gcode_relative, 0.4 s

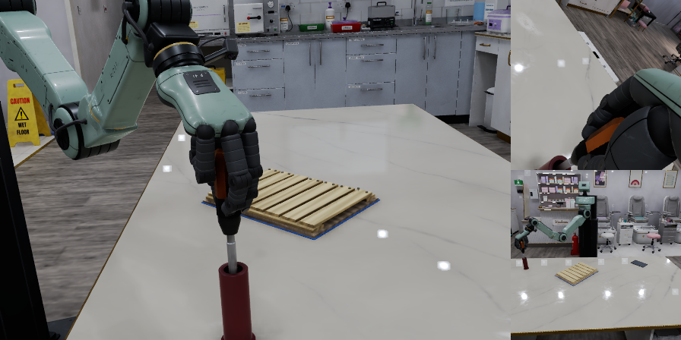R 694 -432 216, 2 -4 -100, 69 -72 4, 19, tips 20 36 148, 31 73 150, 9 76 150, -13 52 67. Base. Camera 870 -999 445, -23 92 -32, 97 22 -5

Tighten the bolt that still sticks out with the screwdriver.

G91 G1 X1.6 Y0.1 Z54.5 A0.0 B0.0 C0.5 S4.7
